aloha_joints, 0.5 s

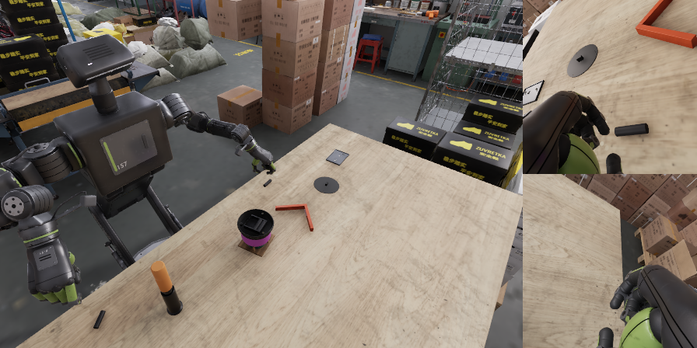R joints 96 76 -77 128 -112 92 -112, 421 -328 278, 0 0 -100, 94 -34 0, 14, tips 17 27 106, 18 67 108, 7 44 74, -10 40 66, -21 39 60. L joints -42 36 38 132 32 -70 32, 270 466 41, 0 0 -100, -87 -50 0, 13, tips 18 -27 106, 18 -67 107, 6 -44 74, -10 -40 66, -21 -39 59. Torso joints 386. Base. Camera 945 -295 884, -52 57 -64, 75 67 -1
[-0.738, 0.621, 0.672, 2.299, 0.553, -1.226, 0.558, 0.14, 0.018, -0.027, 0.106, 0.018, -0.067, 0.107, 0.006, -0.044, 0.074, -0.010, -0.040, 0.066, -0.021, -0.039, 0.059, 1.673, 1.329, -1.337, 2.232, -1.960, 1.602, -1.946, 0.14, 0.017, 0.027, 0.106, 0.018, 0.067, 0.108, 0.007, 0.044, 0.074, -0.010, 0.040, 0.066, -0.021, 0.039, 0.060, 0.386, 0.000, 0.000, 0.000]

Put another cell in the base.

[-0.772, 0.718, 0.643, 2.185, 0.738, -1.039, 0.318, 0.14, 0.018, -0.027, 0.106, 0.017, -0.066, 0.107, 0.006, -0.044, 0.074, -0.010, -0.040, 0.066, -0.022, -0.039, 0.059, 1.673, 1.329, -1.337, 2.232, -1.960, 1.602, -1.946, 0.14, 0.017, 0.027, 0.106, 0.018, 0.067, 0.108, 0.007, 0.044, 0.074, -0.010, 0.040, 0.066, -0.022, 0.039, 0.059, 0.386, 0.000, 0.000, 0.000]
